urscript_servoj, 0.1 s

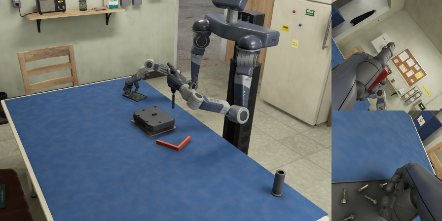R joints 29 12 8 98 10 -69 -16, 467 -427 772, 7 -3 -100, 93 -35 8, 2, tips 17 34 107, 18 60 108, 7 43 75, -10 40 66, -21 39 60. L joints 34 24 -36 92 120 -76 19, 415 33 1086, -56 -79 27, -83 52 -18, 0, tips 68 -94 79, 22 -47 90, 5 -37 81, -11 -32 68, -28 -39 73. Torso joints 529. Base. Camera 1361 1496 1728, -46 -76 -45, -86 51 2
servoj([0.5071, 0.2063, 0.1312, 1.7038, 0.1722, -1.2080, -0.2840]) # right
rq_move(249) # right
set_thumb([0.017, 0.034, 0.107]) # right
set_index([0.018, 0.060, 0.108]) # right
set_middle([0.007, 0.043, 0.075]) # right
set_ring([-0.010, 0.040, 0.066]) # right
set_little([-0.021, 0.039, 0.060]) # right
servoj([0.5952, 0.4183, -0.6265, 1.6111, 2.0995, -1.3204, 0.3341]) # left
rq_move(255) # left
set_thumb([0.068, -0.094, 0.079]) # left
set_index([0.022, -0.047, 0.090]) # left
set_middle([0.005, -0.037, 0.081]) # left
set_ring([-0.011, -0.032, 0.068]) # left
set_little([-0.028, -0.039, 0.073]) # left
set_torso([0.529])
set_base([0.000, 0.000, 0.0000])

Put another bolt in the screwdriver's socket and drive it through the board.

servoj([0.4901, 0.2256, 0.1251, 1.7422, 0.1377, -1.2922, -0.2223]) # right
set_index([0.018, 0.059, 0.108]) # right
set_little([-0.021, 0.039, 0.059]) # right
servoj([0.5988, 0.4118, -0.6255, 1.6064, 2.0977, -1.3326, 0.3198]) # left
rq_move(254) # left
set_thumb([0.065, -0.095, 0.080]) # left
set_index([0.022, -0.046, 0.086]) # left
set_middle([0.005, -0.038, 0.074]) # left
set_ring([-0.012, -0.034, 0.064]) # left
set_little([-0.028, -0.039, 0.070]) # left
set_base([0.000, 0.000, 0.0002])
